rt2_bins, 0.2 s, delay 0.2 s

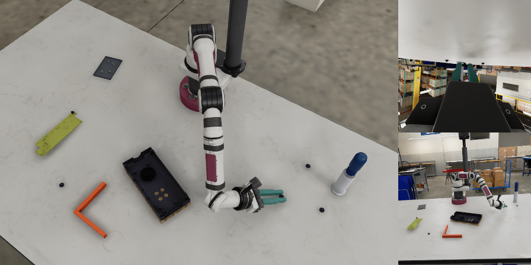R 226 453 27, -69 58 -44, -65 -76 2, 15. Camera 766 509 1086, -47 -32 -83, -56 83 0

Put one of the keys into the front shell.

0 134 95 127 86 113 125 255
